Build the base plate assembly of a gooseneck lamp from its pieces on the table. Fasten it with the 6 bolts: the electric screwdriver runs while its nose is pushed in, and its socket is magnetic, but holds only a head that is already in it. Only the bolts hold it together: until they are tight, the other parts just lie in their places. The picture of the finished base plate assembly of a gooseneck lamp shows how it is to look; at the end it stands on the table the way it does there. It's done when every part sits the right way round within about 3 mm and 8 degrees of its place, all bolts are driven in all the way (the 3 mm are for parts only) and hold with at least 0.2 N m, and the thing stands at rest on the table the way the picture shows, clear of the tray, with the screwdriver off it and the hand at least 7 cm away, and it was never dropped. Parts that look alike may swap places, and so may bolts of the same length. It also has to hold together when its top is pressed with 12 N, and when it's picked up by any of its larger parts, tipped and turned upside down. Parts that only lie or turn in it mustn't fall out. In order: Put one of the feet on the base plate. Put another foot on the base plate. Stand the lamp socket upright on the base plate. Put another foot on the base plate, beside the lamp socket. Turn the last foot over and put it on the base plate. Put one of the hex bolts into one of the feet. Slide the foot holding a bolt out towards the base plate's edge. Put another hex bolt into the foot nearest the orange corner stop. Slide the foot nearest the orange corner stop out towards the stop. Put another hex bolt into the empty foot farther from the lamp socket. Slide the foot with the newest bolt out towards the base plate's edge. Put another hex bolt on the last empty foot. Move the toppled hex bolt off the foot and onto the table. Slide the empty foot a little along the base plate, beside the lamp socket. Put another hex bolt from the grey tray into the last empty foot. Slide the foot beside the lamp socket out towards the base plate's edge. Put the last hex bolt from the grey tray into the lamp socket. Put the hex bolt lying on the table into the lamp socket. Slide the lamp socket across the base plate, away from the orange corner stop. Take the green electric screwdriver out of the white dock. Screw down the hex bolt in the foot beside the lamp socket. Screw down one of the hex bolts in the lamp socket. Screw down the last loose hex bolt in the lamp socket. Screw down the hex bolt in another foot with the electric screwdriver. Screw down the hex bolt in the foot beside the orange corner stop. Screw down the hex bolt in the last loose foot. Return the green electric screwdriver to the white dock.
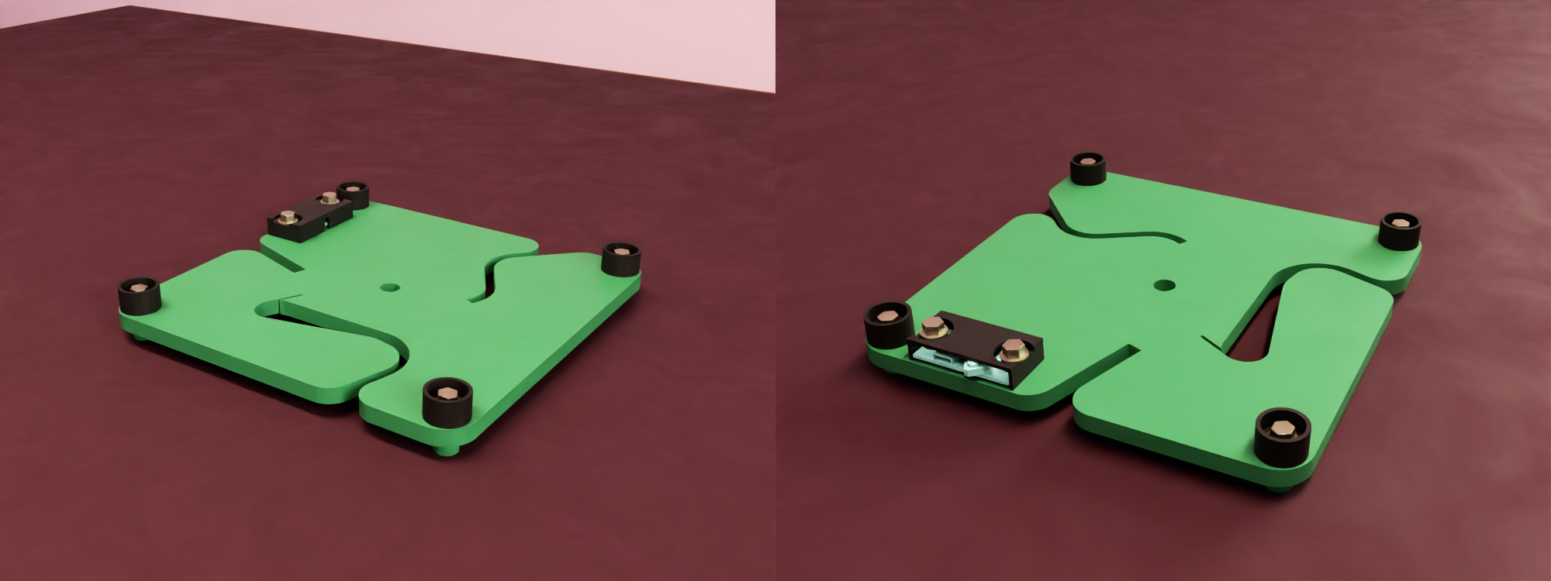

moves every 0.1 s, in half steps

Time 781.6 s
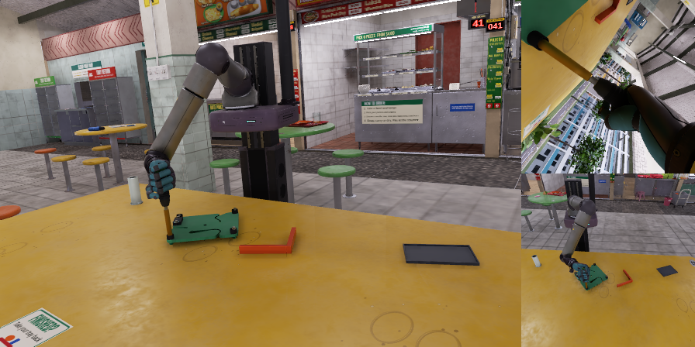C513 R419564503461508408592504461000t535564602i520539566m505539566r491535560l477536556e464483566

hold
hold
hold
Rr499509493l500506495
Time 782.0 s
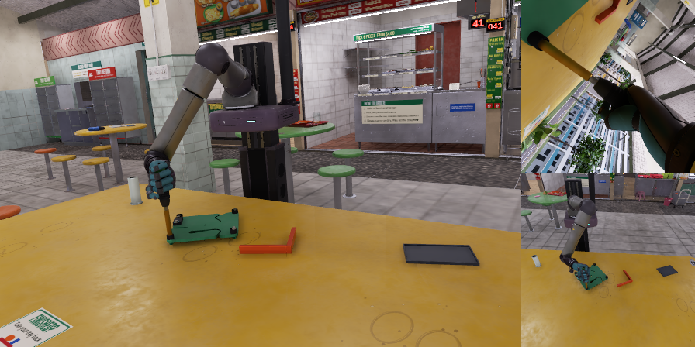C513 R419564503461508408592504461000t535564602i520539566m505539566r491535561l477536556e464483566

hold
Rm500507492
hold
hold
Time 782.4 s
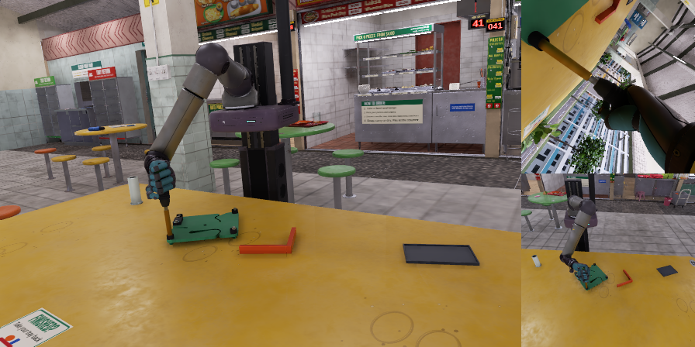C513 R419564503461508408592504461000t535564602i520539566m505539566r491535561l477536556e464483566

hold
hold
R498506503
hold
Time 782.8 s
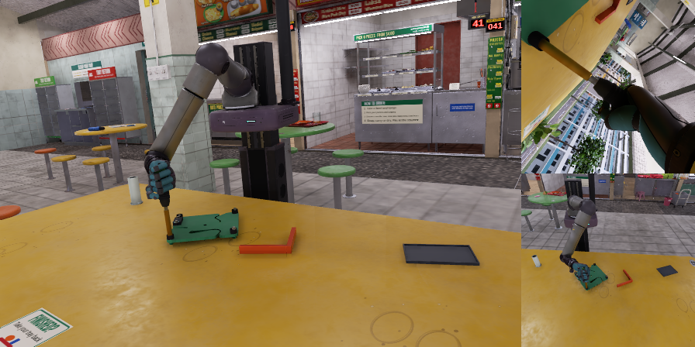C513 R419564503461508408592504461000t535564602i520539566m505539566r491535561l477536556e464483566

hold
R501506503
R501508503
hold
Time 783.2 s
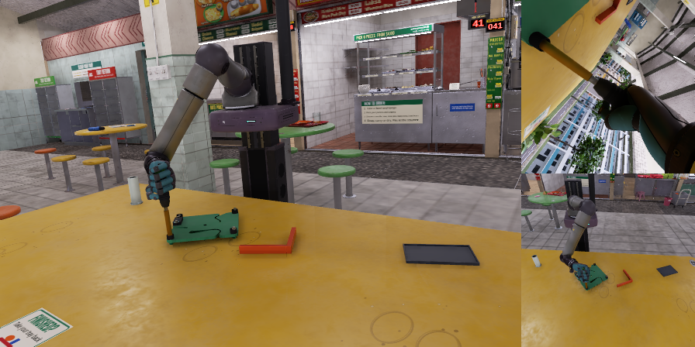C513 R419564503461508408592504461000t535564602i520539566m505539566r491535561l477536556e464484566

hold
hold
R498506503l501506494
R498508503m500506491
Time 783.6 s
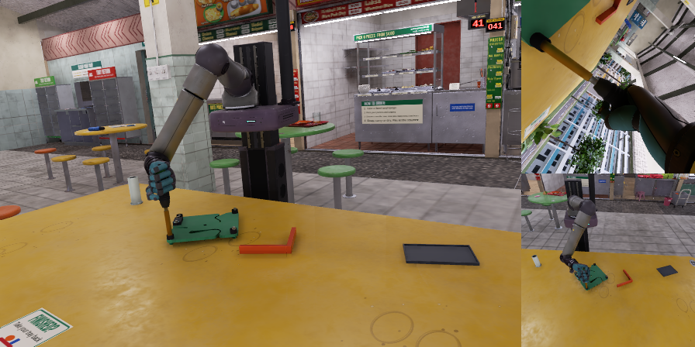C513 R419565503461508408592504461000t535564602i520539566m505539566r491535561l477536556e464484566

hold
hold
R499506504
R499506504r498509493
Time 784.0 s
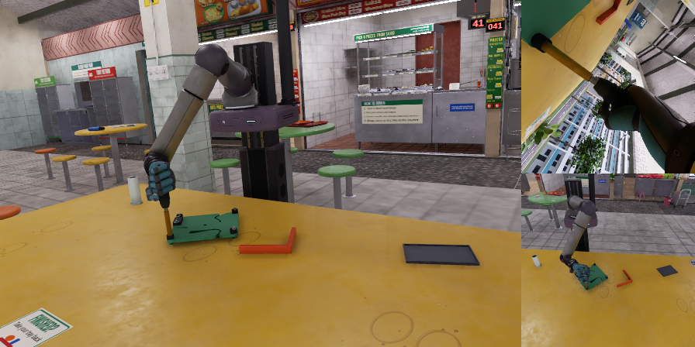C513 R419565502461509408592504461000t535564602i520539566m505539566r491535561l477535555e463484566

R499508504
hold
Rr499509493
Ri501506492
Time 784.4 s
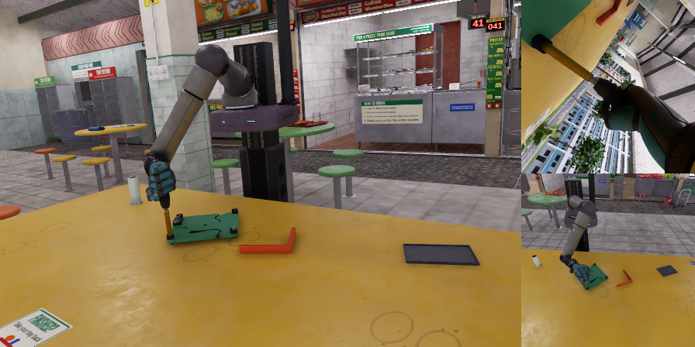C513 R419565503461508408592504461000t535564602i520539566m505539566r490535561l477535556e463484566

hold
R499508504
hold
Rm500507492r500509493
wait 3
Rl502506495e474498506
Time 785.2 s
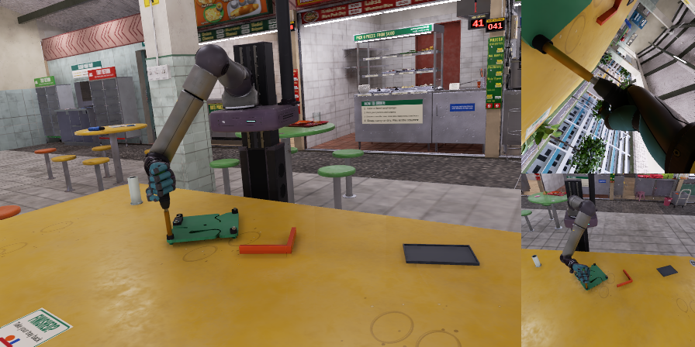C513 R419565503461509408592504461000t535564602i520539566m505539566r491535560l477535556e463484566

hold
hold
R499506504
hold
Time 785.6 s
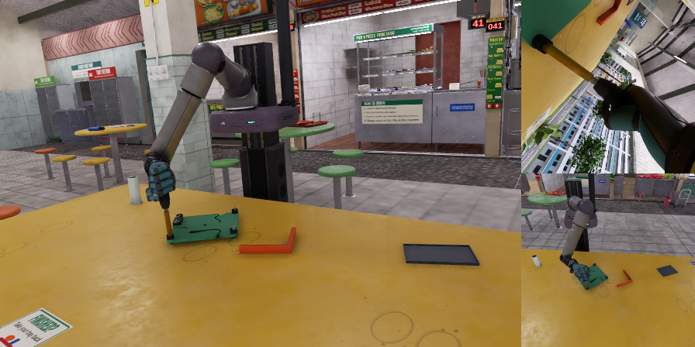C513 R419565502461509408592504461000t535564602i520539566m505539566r491535561l477535556e461483567

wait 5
Rl501506495
Ri500506492
hold
hold
Rr499509494
hold
hold
Ri501506492
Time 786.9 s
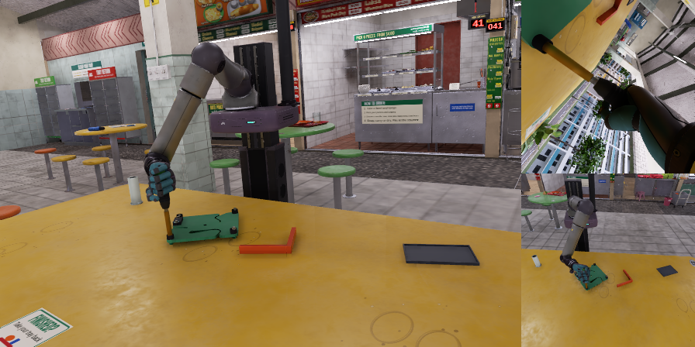C513 R419565502461509408592504461000t535564602i520539566m505539566r490535561l477536556e461483567

hold
Rl500506494
hold
hold
hold
Rr499509493l501507494
Rl501506494
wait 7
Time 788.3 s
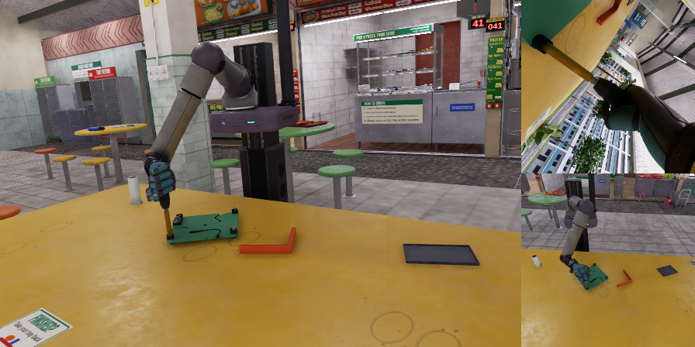C513 R419565503461509408592504461000t535564602i520539566m505539566r490535561l477535555e461483567

hold
hold
hold
hold
hold
hold
Rl502506495
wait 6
Rl501506495
hold
hold
hold
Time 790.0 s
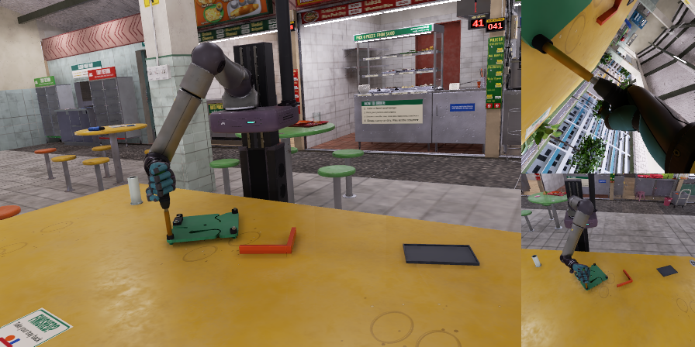C513 R419565502461509408592504461000t535564602i520539566m505539566r490535561l477535556e461483567

hold
hold
hold
hold
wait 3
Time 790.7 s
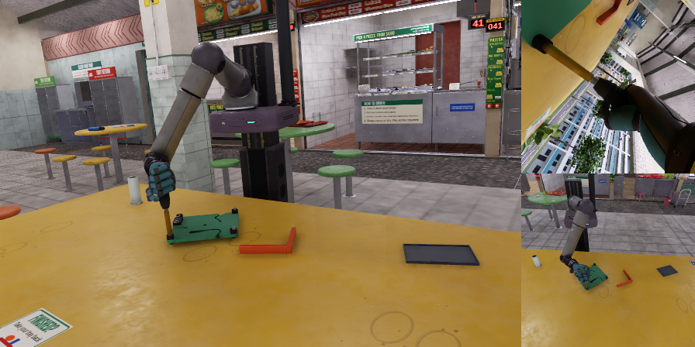C513 R419565502461509408592504461000t535564602i520539566m505539566r490535561l477535556e461483567

hold
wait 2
R499500504
R499492504l500506495
R501484506
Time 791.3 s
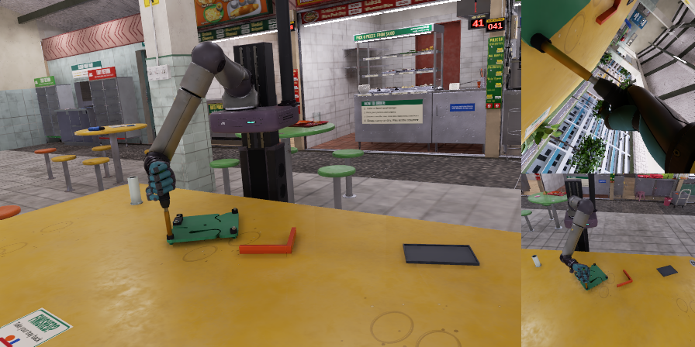C513 R419565503461509408592504461000t535564602i520539566m505539566r490535561l477535556e461482567

R501478506m500507492
R503466507
R504450508499504502500
R510456510500512500500l501506494
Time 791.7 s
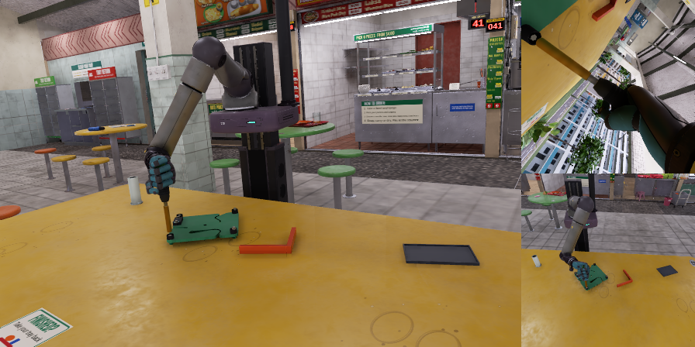C513 R419560503460507409591505460000t535564602i520539566m506539566r490535561l476536556e462478568

R519472511500520500500
R529488515500530500500
R538494519500538500500
R543496522500544500500
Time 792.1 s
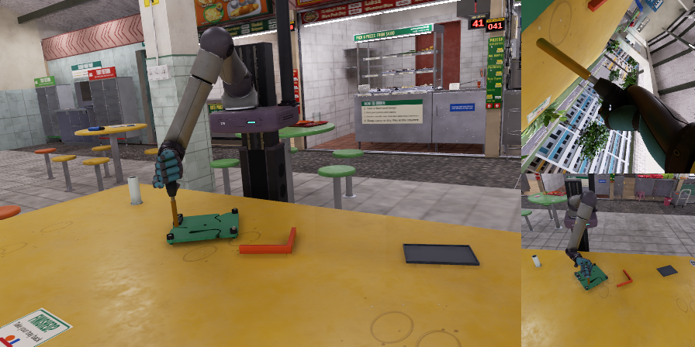C513 R424557505445506417584504445000t535564602i520539566m506539566r490535561l477535555e468472569

R544496525501546498500
R544496525501548498500
R545498526503548499500
R545500526503550499500
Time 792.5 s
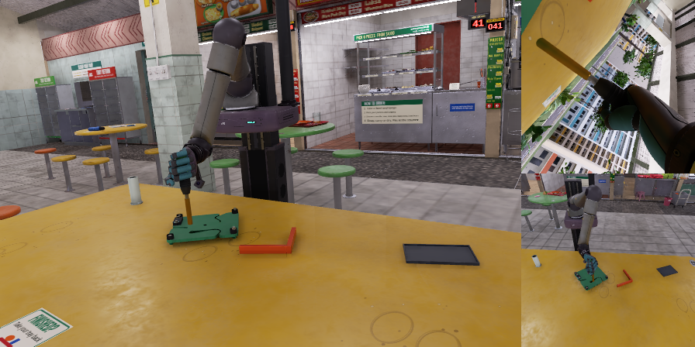C513 R430557509425507434567505426000t535564602i520539566m506539566r490535561l477535555e478466571

R544500525501550498500
R543500526500550500500
R543500526500550500500
R543498526501550498500l502506495
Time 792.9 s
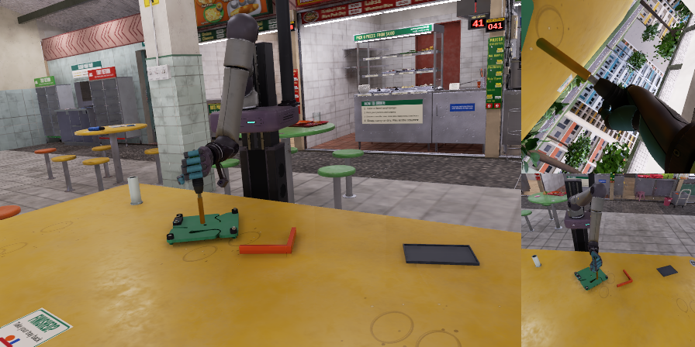C513 R436557514410506456544505410000t535564602i520539566m506539566r490535561l477535555e487464573

R545496523501550498500
R543494522501550498500
R543496522501550498500
R543496522500550500500
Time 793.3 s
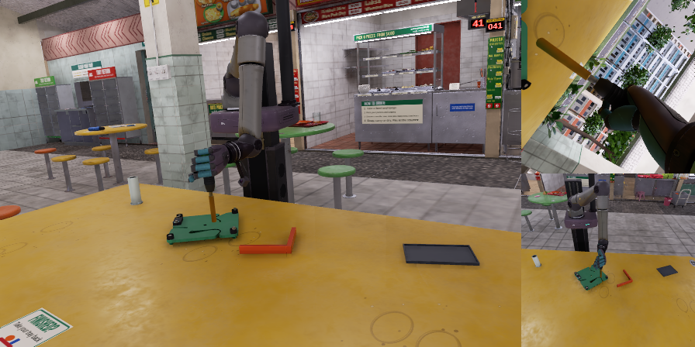C513 R443557518402507482518505402000t535564602i520539566m506539566r490535560l477535555e495463575

R543496522498550499500
R541496521498550499500i501506491
R539496521499548497500m499507492l501506495
R536496522501548498500
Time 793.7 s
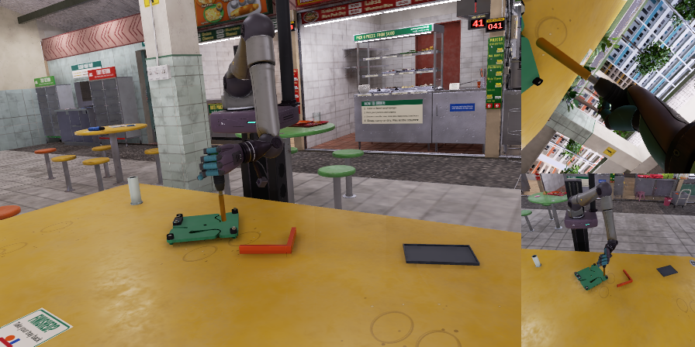C513 R449556522401507509491505400000t535564602i520539566m505539566r490535560l477535555e499464575

R535498524501548498500
R531500521501544498500
R528502519501538498500r498509494
R520506516500530500500i500506492m500507492
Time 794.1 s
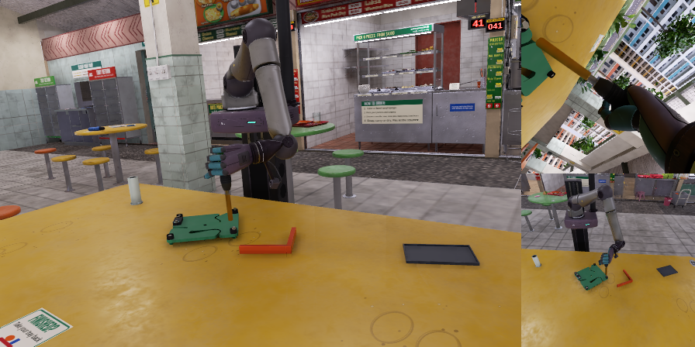C513 R454557526406507532468506405000t535564602i520539566m505539566r490535560l477536556e500468573

R515508513500522500500
R509508508
R504504505498506499500
Rr499509494
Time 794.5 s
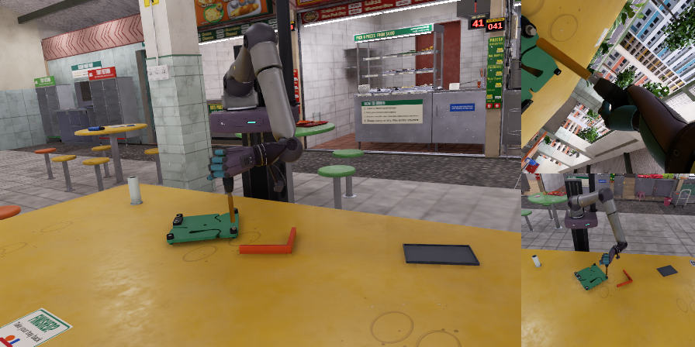C513 R456558528408506539461505408000t535564602i520539566m505539566r490535561l477536556e500472572

hold
hold
Rr500509494
hold
hold
Rl500506495
Rm500507492
Rr499509493
Ri501506492
hold
hold
hold
Rl501506495
hold
hold
hold
Rr499509494
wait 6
Rl502506495
R499500502498500499500
R500506500
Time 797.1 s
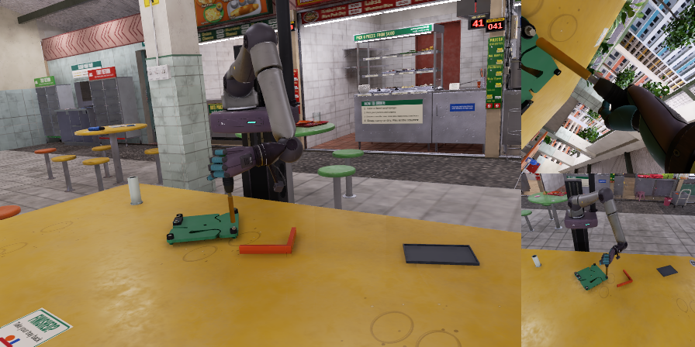C513 R456558528408507539461505408000t535564602i520539566m505539566r491535560l477536556e500472572

R501510498
R501512498r498509494
R501512498i500506492
hold
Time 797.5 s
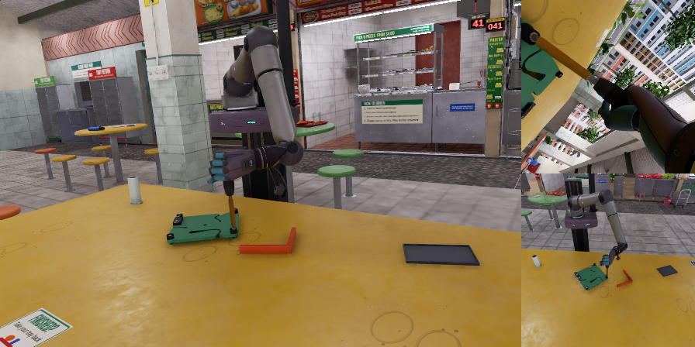C513 R456560527408507539461505408000t535564602i520539566m505539566r490535561l477536556e500474571

R500506500
hold
R498504503l501506494
Rr499509494
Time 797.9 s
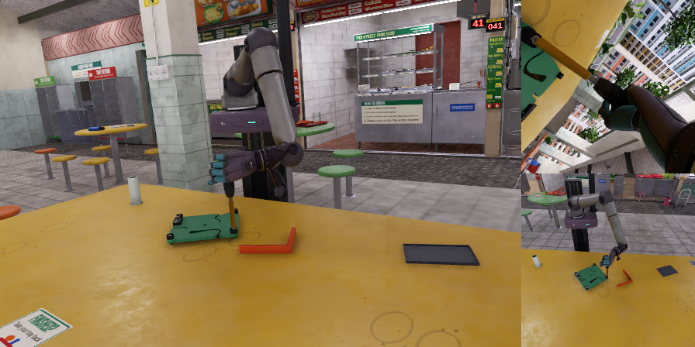C513 R456561527408507539461505408000t535564602i520539566m505539566r490535561l477536555e501475571

R497502505l500507494
R497500505r500509494l501506495
R496502507
R496504507m501507492
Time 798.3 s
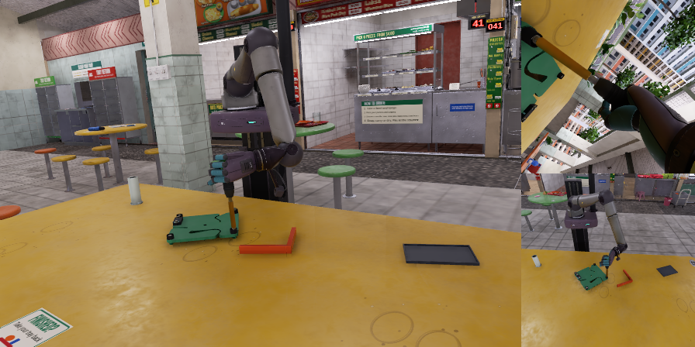C513 R456562527408508539461505408000t535564602i520539566m505539566r491535561l477536556e500475571

hold
R495506504i501506492r499509493
hold
R498506503501500503500m500507492
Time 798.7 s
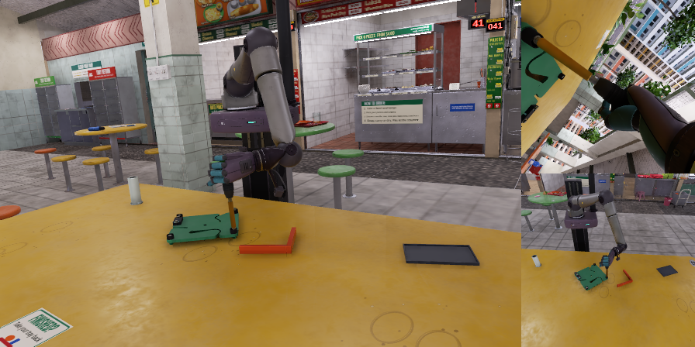C513 R456562527408508539461504408000t535564602i520539566m506539566r491535560l477536556e500475571

R498506503
hold
R499506504m499507492
R499506504
R499506504
R499506504
hold
R499508504
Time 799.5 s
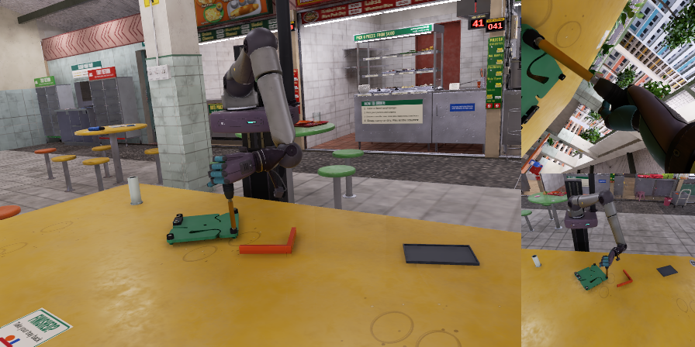C513 R456563527408509539461504408000t535564602i520539566m505539566r490535560l477536556e500475571

hold
hold
Ri501506493r499509494
hold
R499506504
hold
Rm501507492
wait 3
Ri500506492
hold
Rm500507491
R498506503
R497504505
R495504504
R494504506m499507492l501506494
R494502506
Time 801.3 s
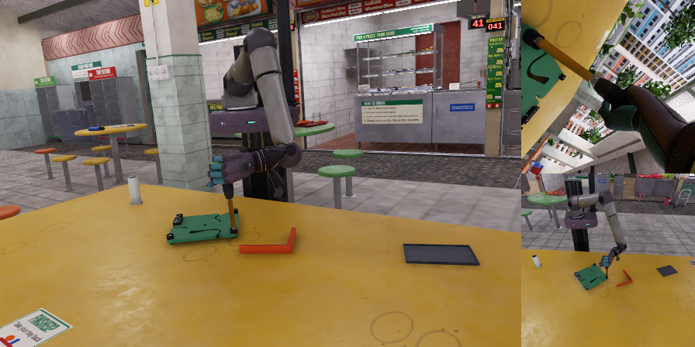C513 R455563527408509539461504408000t535564602i520539566m506539566r490535561l477536556e500475571

hold
R496504507
R496504507
hold
R494502506i501506492m500507492
hold
R493504503
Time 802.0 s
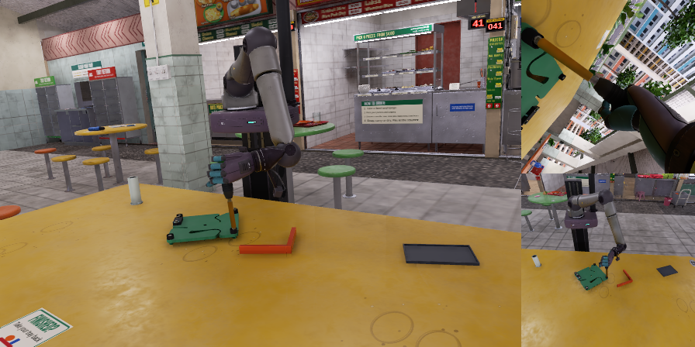C513 R455563527408510539461504408000t535564602i520539566m505539566r490535561l477536556e499474571

hold
R496504502
hold
R498502503i501506493
R498502506
hold
R498504506
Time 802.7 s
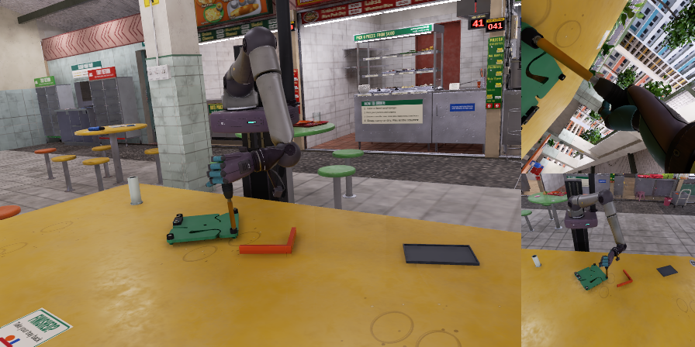C513 R455563527408510539462504408000t535564602i520539566m505539566r490535561l477536556e499474571

hold
Rm501507492
hold
hold
Rm500507492
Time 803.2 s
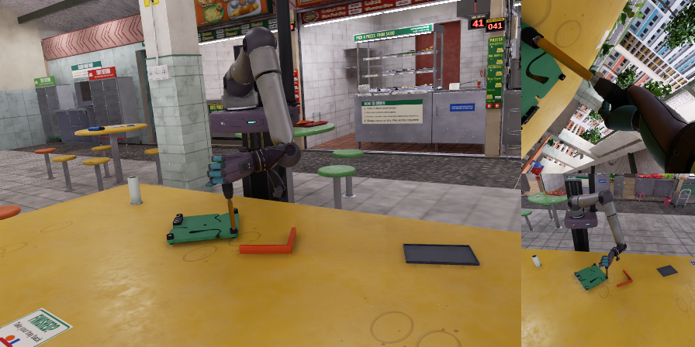C513 R455563527408510539461504408000t535564602i520539566m506539566r490535561l477536555e499475571

Rl500506495e462518484
hold
hold
R497502505i500506493
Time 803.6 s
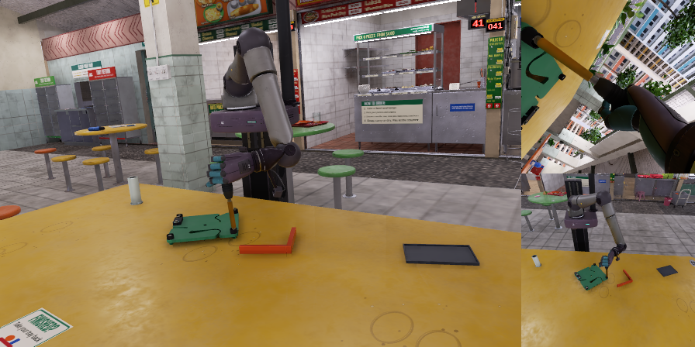C513 R455563527408510539461504408000t535564602i520539566m506539566r490535561l476536556e494475569

R496496507l501506494
R496492507m499507492
R497488505r499509493
R498486506
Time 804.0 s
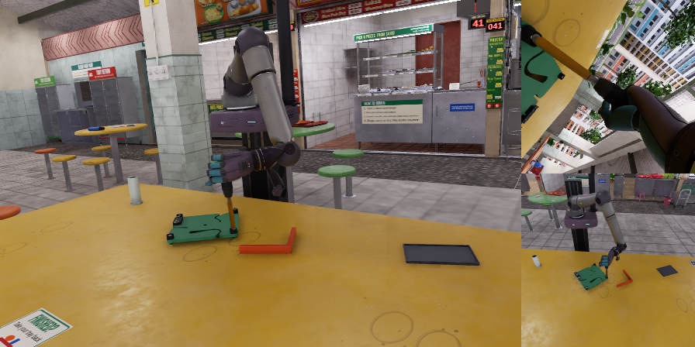C513 R455562528408509539461504408000t535564602i520539566m505539566r490535560l476536555e494474570

R501482503
R503476502
R506476499
R506478499m500507492
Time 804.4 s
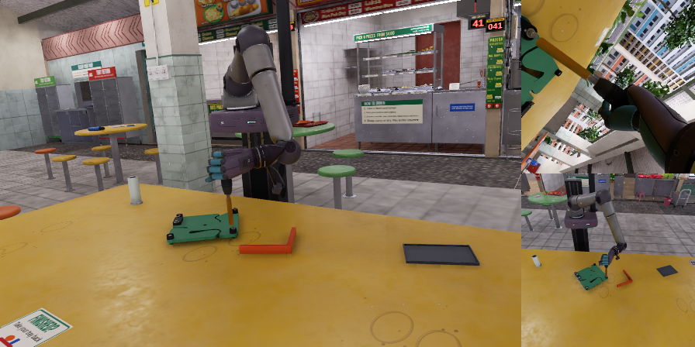C513 R455559528408507539461504408000t535564602i520539566m505539566r490535560l476535555e494473570

R506486499500500500500
R502492501l502506495
hold
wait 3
Rr499509494
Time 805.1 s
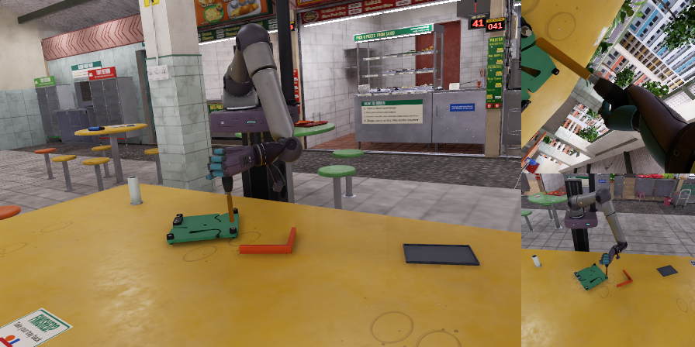C513 R456557527408506539461504408000t535564602i520539566m505539566r490535560l477536555e495472570

hold
hold
Ri501506492
hold
hold
Rl501506495
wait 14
R499502502
R499508502
R499514502
R501516503m501507492
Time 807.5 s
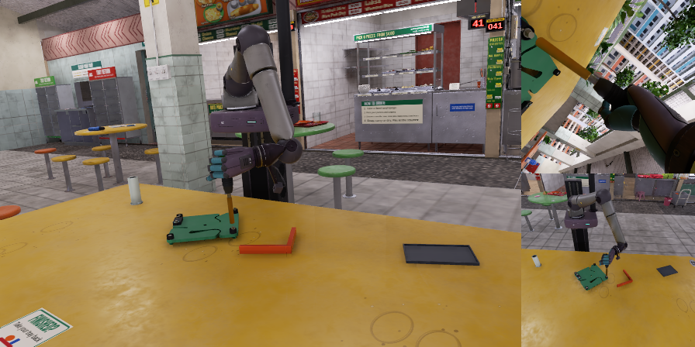C513 R456559527408506539461504408000t535564602i520539566m505539566r490535560l477536555e495473570

R501512503l500506495
R499508502m500507492
R499504502
R499504502
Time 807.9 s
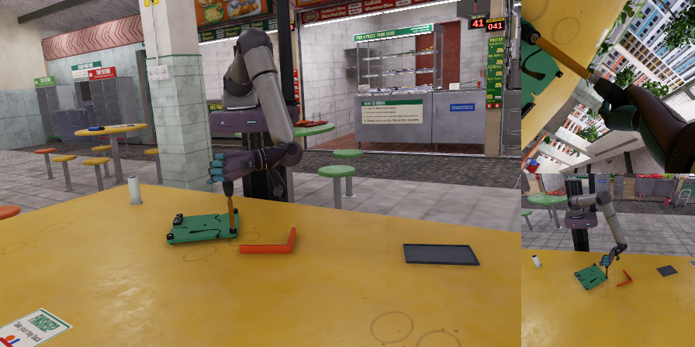C513 R456561527408506539461504408000t535564602i520539566m506539566r490535560l476536555e495475570

hold
R499502504
Ri500506492
Rl501506495
